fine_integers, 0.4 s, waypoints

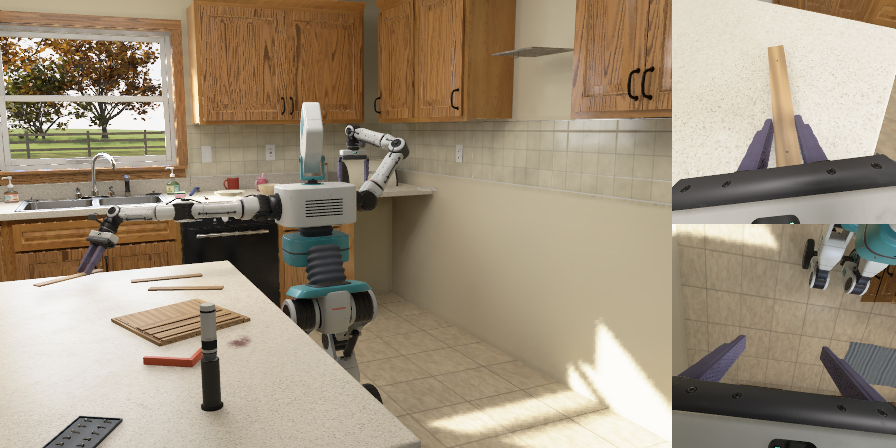R 381 -334 312, 0 0 -100, 1 100 0, 128. L 137 932 48, -37 52 -77, 82 57 0, 37. Base. Camera -2353 898 594, 91 -38 -16, -38 -92 -1
38149,-33354,31194,137,31408,41,12800,13699,93228,4837,-11540,-22134,-4149,3669,0,0,0

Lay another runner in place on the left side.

38165,-33339,31174,137,31412,44,12800,13667,93244,6374,-11518,-22095,-4157,37,-9,-3,0
